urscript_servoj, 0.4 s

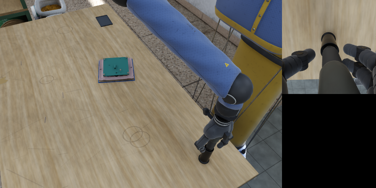R joints 84 -9 -118 104 -65 -11 28, 445 241 891, -3 0 -100, -99 10 3, 50, tips 0 -37 177, 15 36 178, -15 36 178. Torso joints 900. Base. Camera 912 481 1696, -33 -57 -75, -87 49 1
servoj([1.4638, -0.1614, -2.0517, 1.8199, -1.1299, -0.1897, 0.4860])
rq_move(171)
set_thumb([0.000, -0.037, 0.177])
set_index([0.015, 0.036, 0.178])
set_middle([-0.015, 0.036, 0.178])
set_torso([0.900])
set_base([0.000, 0.000, 0.0000])

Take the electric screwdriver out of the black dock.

servoj([1.4634, -0.1618, -2.0521, 1.8189, -1.1299, -0.1892, 0.4856])
rq_move(186)
set_thumb([0.000, -0.030, 0.177])
set_middle([-0.015, 0.030, 0.178])
set_base([0.000, 0.000, 0.0001])
